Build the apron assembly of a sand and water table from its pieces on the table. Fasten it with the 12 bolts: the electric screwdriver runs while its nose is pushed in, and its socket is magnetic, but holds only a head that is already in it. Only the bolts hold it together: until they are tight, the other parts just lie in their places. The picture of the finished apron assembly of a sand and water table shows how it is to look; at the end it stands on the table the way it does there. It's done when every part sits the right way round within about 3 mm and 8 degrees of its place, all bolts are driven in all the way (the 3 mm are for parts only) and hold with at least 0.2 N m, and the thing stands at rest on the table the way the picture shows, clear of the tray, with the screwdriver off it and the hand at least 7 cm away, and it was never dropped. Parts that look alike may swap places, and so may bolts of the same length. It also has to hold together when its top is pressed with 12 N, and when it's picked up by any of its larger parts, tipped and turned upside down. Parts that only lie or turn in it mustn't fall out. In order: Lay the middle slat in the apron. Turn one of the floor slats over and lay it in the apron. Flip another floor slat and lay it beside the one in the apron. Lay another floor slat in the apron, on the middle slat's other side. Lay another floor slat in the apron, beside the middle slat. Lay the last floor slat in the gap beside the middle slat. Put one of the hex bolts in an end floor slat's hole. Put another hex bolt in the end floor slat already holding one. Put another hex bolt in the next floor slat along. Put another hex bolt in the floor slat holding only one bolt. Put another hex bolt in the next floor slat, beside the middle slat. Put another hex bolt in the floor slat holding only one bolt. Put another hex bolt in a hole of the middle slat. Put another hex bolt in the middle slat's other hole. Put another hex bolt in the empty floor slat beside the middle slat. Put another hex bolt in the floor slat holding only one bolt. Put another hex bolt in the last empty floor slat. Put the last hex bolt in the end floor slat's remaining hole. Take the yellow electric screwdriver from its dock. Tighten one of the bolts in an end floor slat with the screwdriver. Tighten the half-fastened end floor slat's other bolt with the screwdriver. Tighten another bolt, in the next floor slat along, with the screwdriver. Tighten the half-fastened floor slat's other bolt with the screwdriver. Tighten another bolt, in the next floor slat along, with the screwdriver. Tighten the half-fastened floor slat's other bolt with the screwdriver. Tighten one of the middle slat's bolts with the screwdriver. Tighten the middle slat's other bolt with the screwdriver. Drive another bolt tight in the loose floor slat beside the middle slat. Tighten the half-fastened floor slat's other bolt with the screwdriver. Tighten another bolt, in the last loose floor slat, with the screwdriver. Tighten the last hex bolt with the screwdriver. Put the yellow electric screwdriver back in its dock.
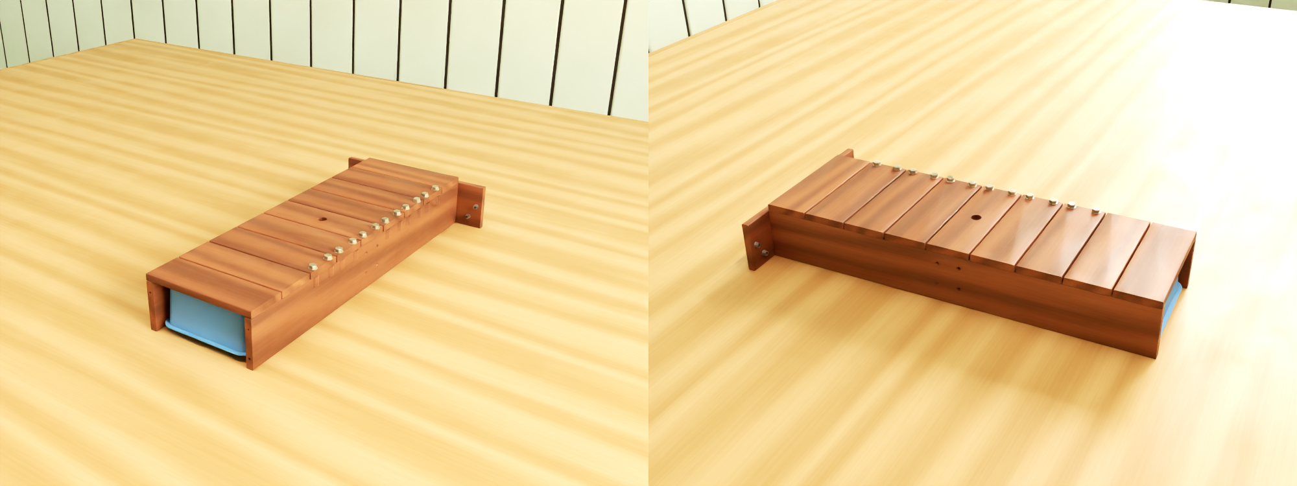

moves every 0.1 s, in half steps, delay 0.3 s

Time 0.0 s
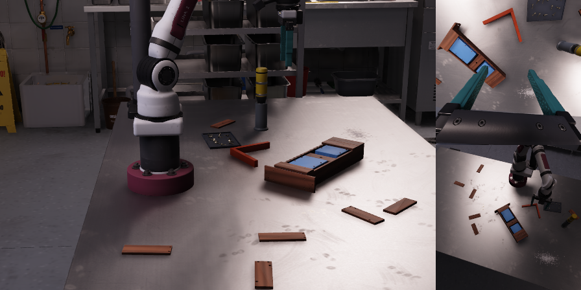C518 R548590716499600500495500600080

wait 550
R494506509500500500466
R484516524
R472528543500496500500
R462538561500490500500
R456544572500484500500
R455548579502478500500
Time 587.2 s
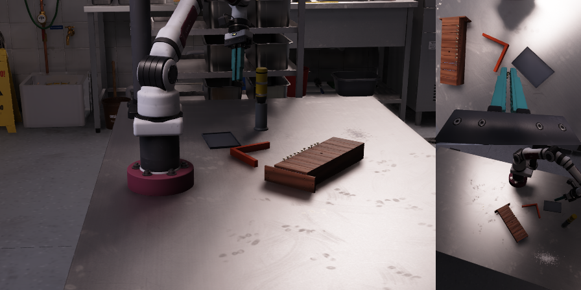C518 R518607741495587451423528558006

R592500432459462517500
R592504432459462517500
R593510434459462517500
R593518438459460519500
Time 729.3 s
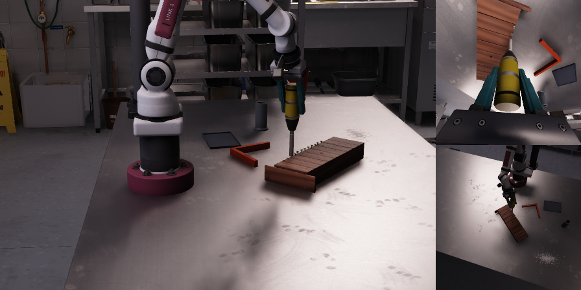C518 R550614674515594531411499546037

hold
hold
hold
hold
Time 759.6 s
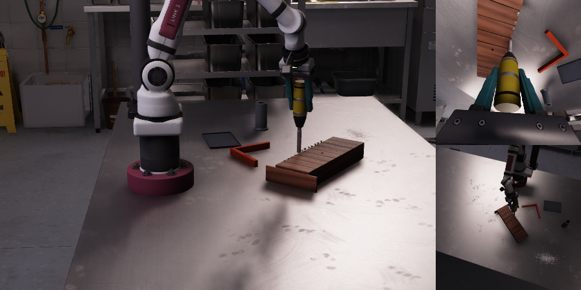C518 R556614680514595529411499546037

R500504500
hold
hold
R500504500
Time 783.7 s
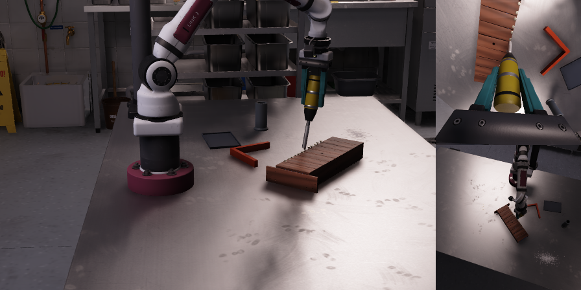C518 R564614692498600506412495547037

R489492486516500487500
R492496489509500492500
hold
hold
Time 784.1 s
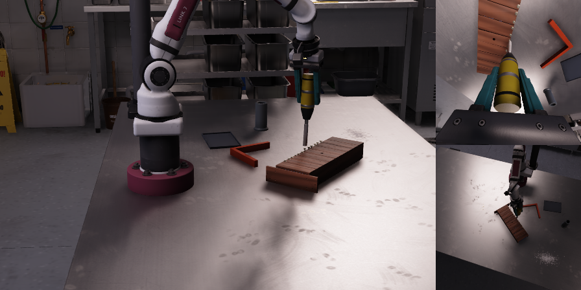C518 R561611689511597524411499546037

hold
hold
hold
hold
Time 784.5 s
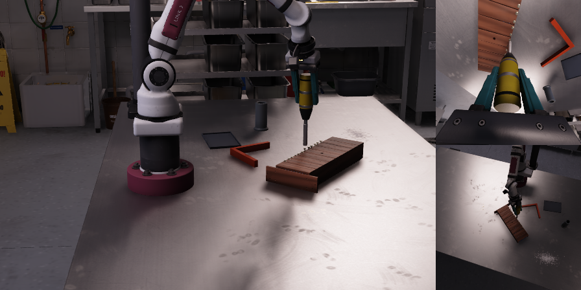C518 R560611687514595527411500546037

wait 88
R500500498
R499504496
R498504498
R498504500
R500502500
R502502498
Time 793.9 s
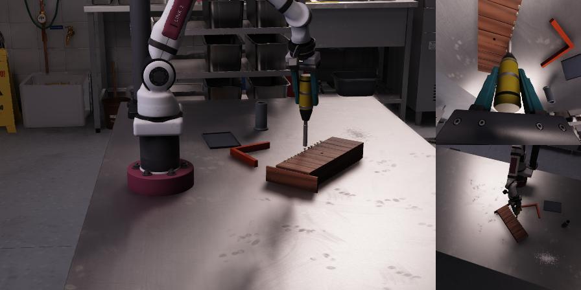C518 R560612687514595527411500546037

R500502498
R500504500
hold
R500500498
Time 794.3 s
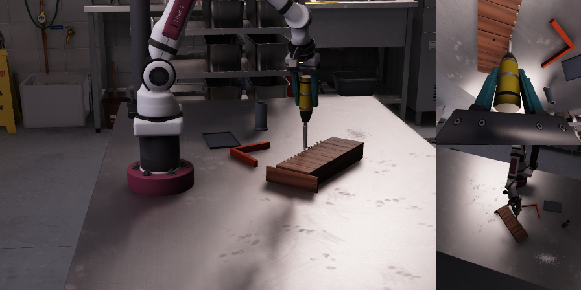C518 R560613687514595527411500546037

hold
hold
R502498498
hold
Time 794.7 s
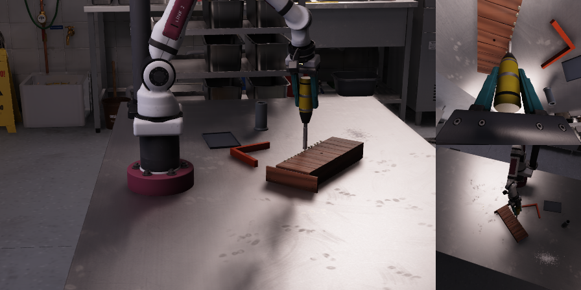C518 R560614687514595527411500546037

hold
hold
hold
R500500500
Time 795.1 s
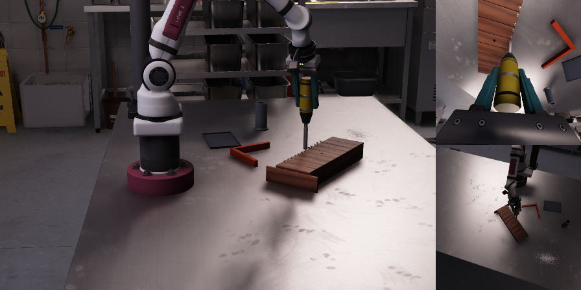C518 R560614686514595527411500546037

hold
R500502500
hold
hold
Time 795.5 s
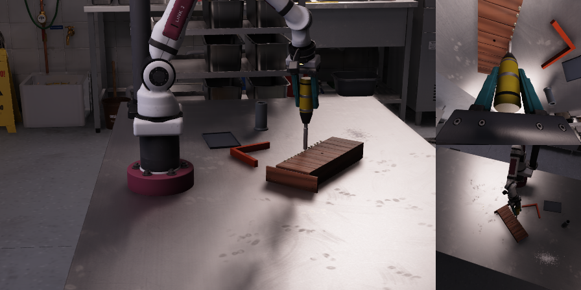C518 R560614686514595527411500546037

hold
hold
hold
hold
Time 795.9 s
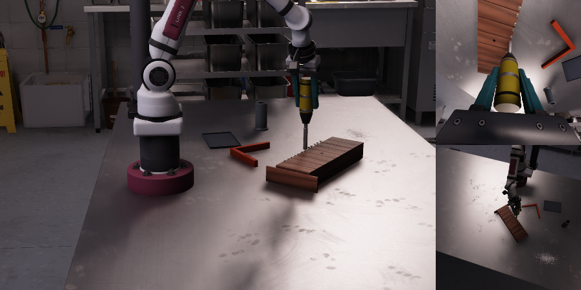C518 R560614686514595527411499546037

hold
hold
hold
hold
hold
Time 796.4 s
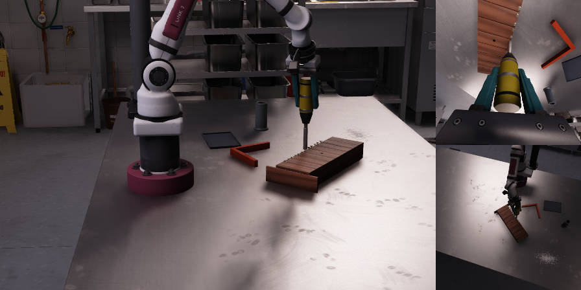C518 R560614686514595527411500546037

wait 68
R500502502
R500504502
R500508502
hold
hold
R502504500
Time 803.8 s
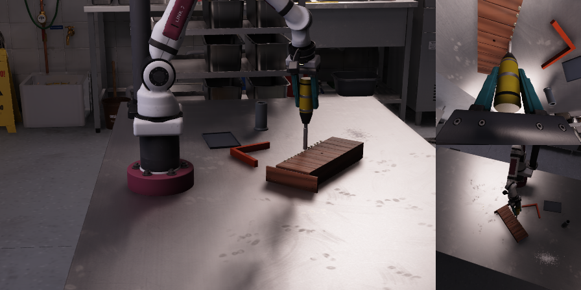C518 R560614687514595527411500546037

R502506500
hold
hold
R500504500
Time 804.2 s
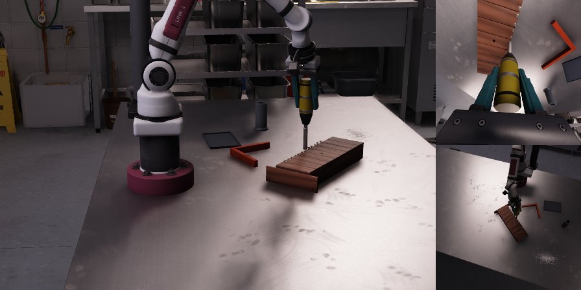C518 R560614687514595527411500546037

hold
R500506500
hold
hold
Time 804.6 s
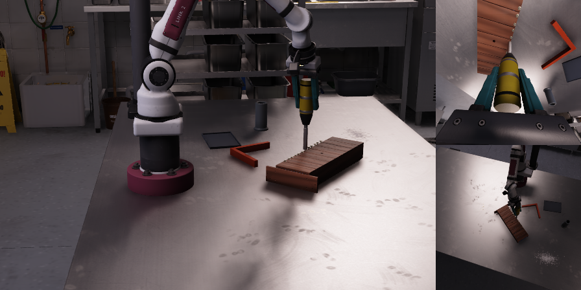C518 R560615687514595527411499546037

hold
hold
hold
hold
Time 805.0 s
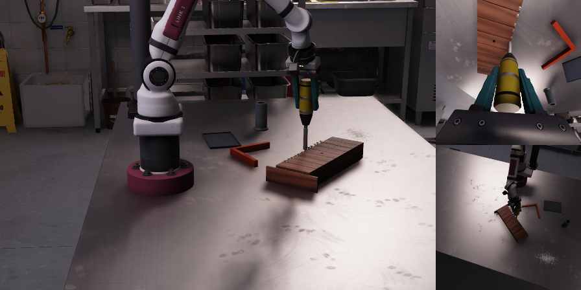C518 R560615686514595527411500546037

R500506500
hold
hold
hold
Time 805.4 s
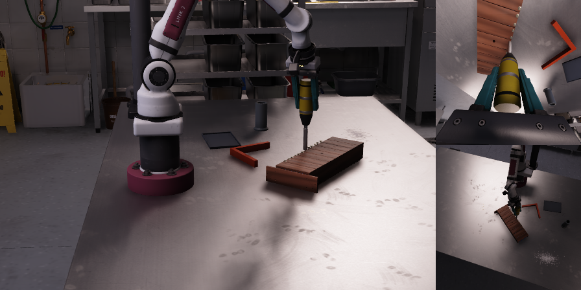C518 R560615686514595527411500546037

hold
hold
hold
hold
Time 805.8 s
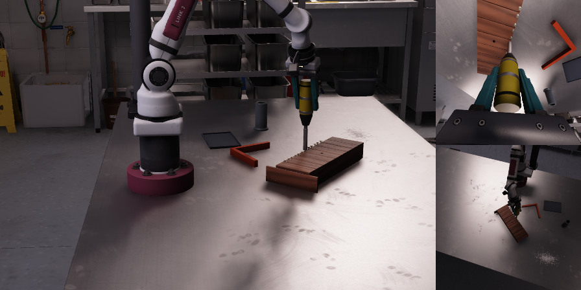C518 R560615686514595528411500546037

R500506500
hold
hold
hold
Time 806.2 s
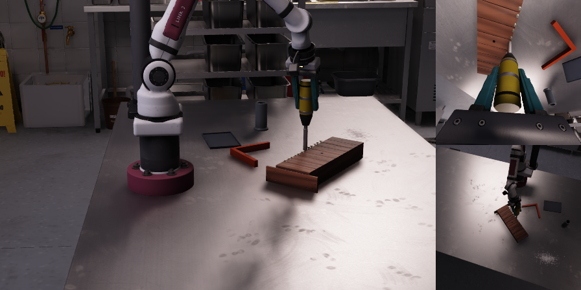C518 R560615686514595528411500546037

hold
hold
hold
R502506500
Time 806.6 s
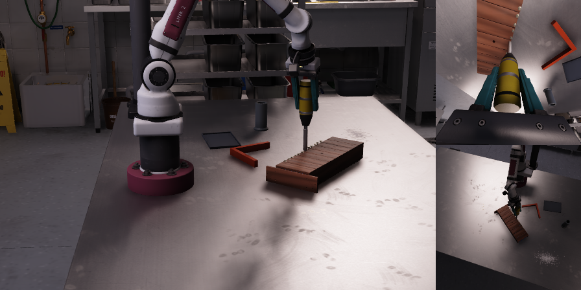C518 R560615686514595528411500546037

hold
hold
hold
hold
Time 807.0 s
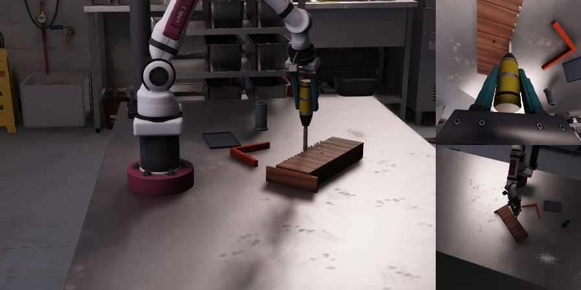C518 R560615686514595528411499546037

hold
hold
hold
R500506502
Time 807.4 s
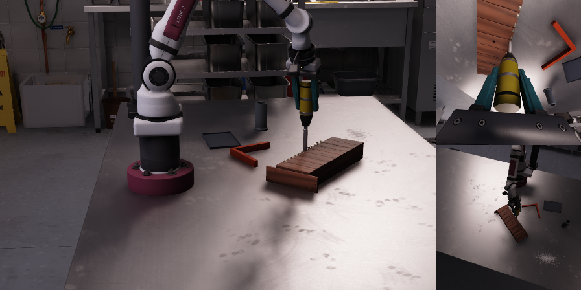C518 R560616686514595528411499546037

hold
hold
hold
hold
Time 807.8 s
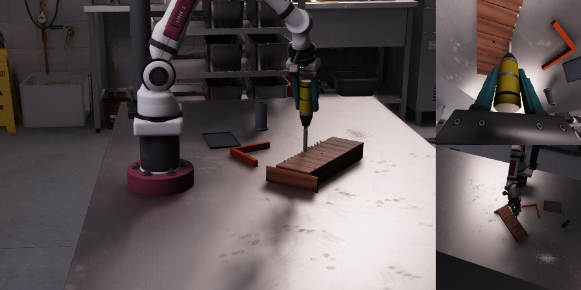C518 R560616686514595527411499546037

hold
hold
hold
hold
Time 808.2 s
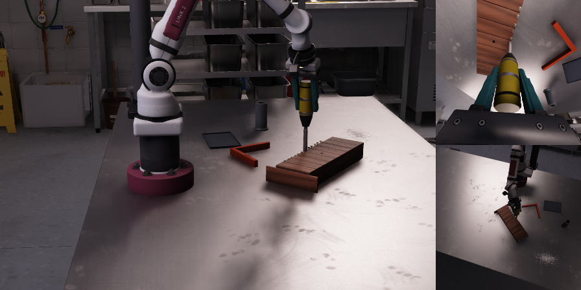C518 R560616687513595527411500545037

hold
hold
hold
hold
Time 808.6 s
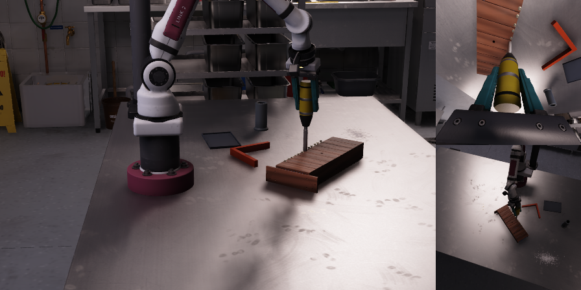C518 R560616687514595527411500546037

hold
hold
hold
hold
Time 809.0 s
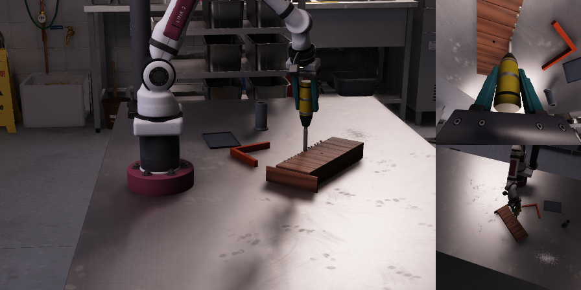C518 R560616687514595527411500546037

hold
hold
hold
hold
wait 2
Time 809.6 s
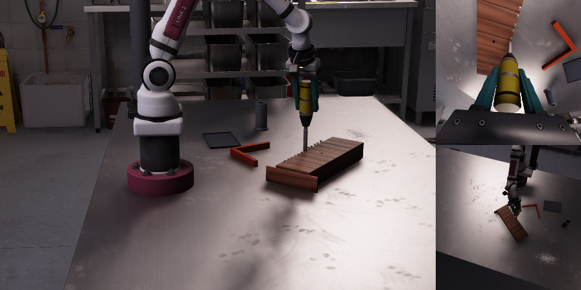C518 R560616687514595527411500546037

hold
R504502501498500500500
R507498505493500504500
R511500512488500509500
R516502519482500512500
R519506525479500515500
R522506528479500515500
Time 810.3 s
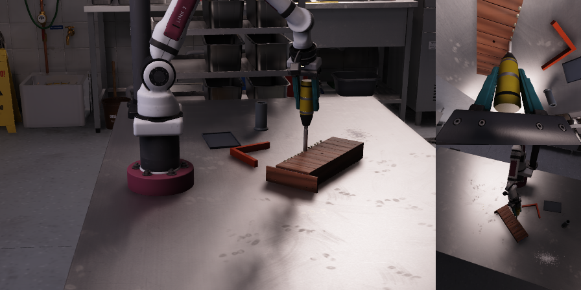C518 R561615687512596525411499546037

R522508528480500514500
R520508527482500512500
R515508521484500510500
R511506516489500506500
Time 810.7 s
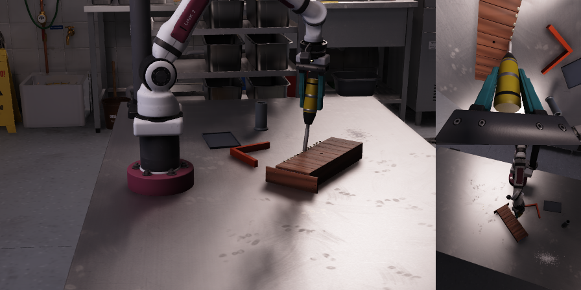C518 R564616691499600508412495546037

R508502509496500503500
R505500505500500500500
R502498502
R502494500
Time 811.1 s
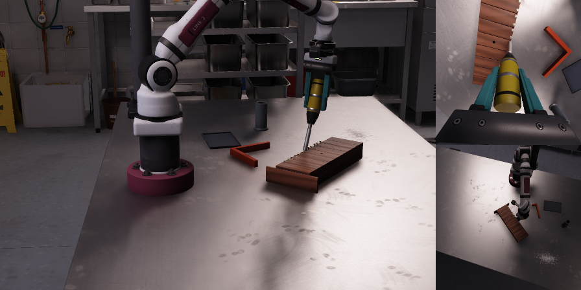C518 R567617695490599495412494547037

R500490498502500500500
R499484496505500497500
R497480495511500492500
R494478491516500487500
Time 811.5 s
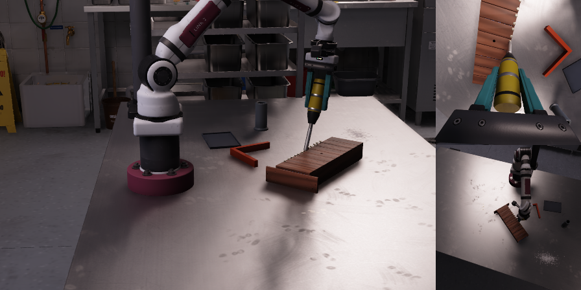C518 R568617696490599495412493547037

R492478489521500483500
R489480486525500483500
R489482484525500481500
R489486484523500481500
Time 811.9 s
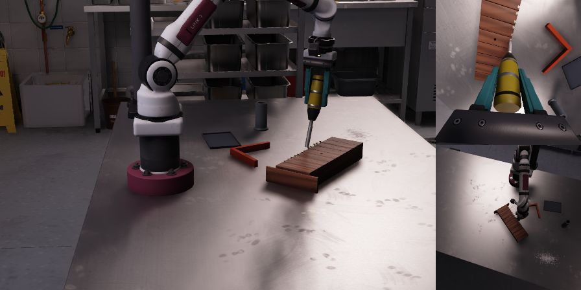C518 R567614695495600502412495547037

R489492486520500486500
R491496488514500491500
hold
R499496496
